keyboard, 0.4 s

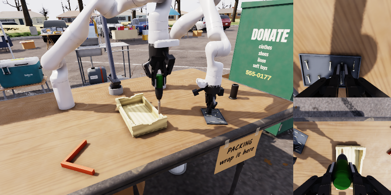R 42 217 615, 1 100 0, -91 1 -41, 33. L 318 432 740, 1 100 -1, 5 0 100, 8. Camera 460, -2 43 90, 100 4 0

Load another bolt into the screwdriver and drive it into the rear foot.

R> f2 x33 L> x8
